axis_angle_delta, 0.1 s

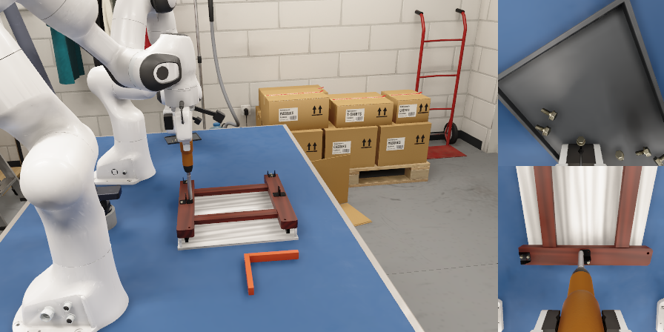R 269 -3 231, 1 0 -100, 1 -100 0, 35. L 205 747 15, 0 0 -100, -28 -96 0, 2. Camera 319 -1138 618, 9 92 -38, 99 -11 -3

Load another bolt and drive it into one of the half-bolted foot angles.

right position: -0.1 -0.1 -0.4; rotation: 0.99 -0.13 -0.10 0.3; gripper: 0.0
left position: 0.0 0.0 0.0; gripper: 0.0
